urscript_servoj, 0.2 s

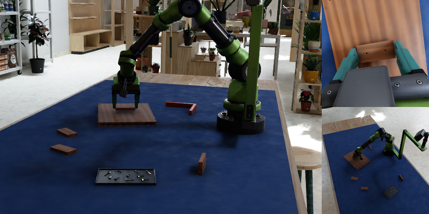R joints -38 41 -40 107 -19 38 75, 447 -49 46, 17 -47 -87, -94 -35 0, 75. Camera -34 1545 434, 20 -95 -23, -98 -21 2
servoj([-0.6679, 0.7107, -0.6896, 1.8678, -0.3247, 0.6623, 1.3092])
rq_move(52)

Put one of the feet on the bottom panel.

servoj([-0.6751, 0.7262, -0.6847, 1.8751, -0.3155, 0.6462, 1.3280])
rq_move(79)
